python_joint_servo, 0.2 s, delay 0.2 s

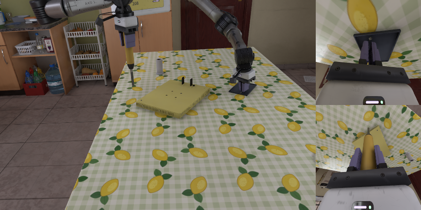R joints 75 54 -74 112 84 -97 -40, 482 -270 324, 0 0 -100, -99 -12 0, 31. L joints 46 27 -60 63 45 -84 -52, 580 279 27, -2 17 -99, -99 -13 0, 6. Torso joints 416. Base. Camera 1439 -606 571, -80 38 -47, 45 89 -6
right.servo_j([1.312, 0.950, -1.284, 1.963, 1.458, -1.699, -0.704])
right.gripper.move(0.031)
left.servo_j([0.798, 0.479, -1.050, 1.107, 0.787, -1.467, -0.900])
left.gripper.move(0.006)
torso.move(0.416)
base.move(0.000, 0.000, 0.000)

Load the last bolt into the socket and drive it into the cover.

right.servo_j([1.313, 0.950, -1.283, 1.963, 1.459, -1.700, -0.704])
right.gripper.move(0.000)
left.servo_j([0.793, 0.471, -1.052, 1.087, 0.783, -1.450, -0.906])
left.gripper.move(0.008)
